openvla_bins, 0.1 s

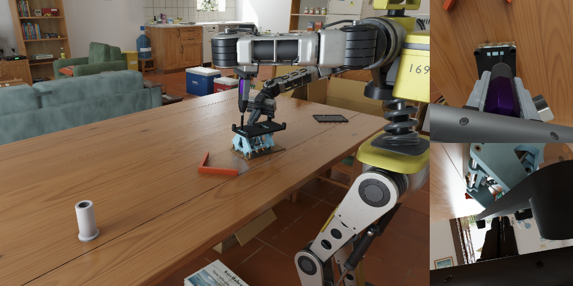R 137 -79 1268, -46 70 -55, 86 20 -47, 2. L 101 -169 1187, -2 92 38, -28 -37 89, 32. Base. Camera 520, 1 -92 -38

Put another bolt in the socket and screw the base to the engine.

128 129 128 128 128 128 1 128 127 128 128 128 128 51 128 128 128
